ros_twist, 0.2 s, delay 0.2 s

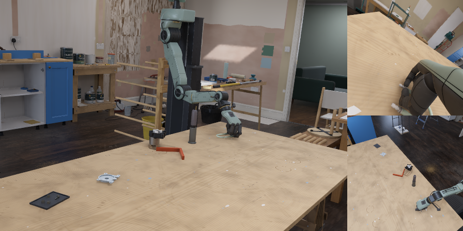R 189 626 6, 0 1 -100, 36 93 0, 0, tips 22 44 128, 25 68 130, 8 54 76, -14 51 68. Base. Camera 2166 1680 615, -77 -59 -22, -62 78 7

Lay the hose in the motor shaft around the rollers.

twist: {linear: {x: -0.001, y: -0.004, z: 0.043}, angular: {x: 0.00, y: 0.00, z: 0.00}}
gripper: {position: 0.000}
thumb: {thumb_x: 0.000, thumb_y: 0.000, thumb_z: 0.000}
index: {index_x: 0.000, index_y: 0.000, index_z: 0.000}
middle: {middle_x: 0.000, middle_y: 0.000, middle_z: 0.000}
ring: {ring_x: 0.000, ring_y: 0.000, ring_z: 0.000}
cmd_vel: {linear: {x: 0.000, y: 0.000}, angular: {z: 0.00}}
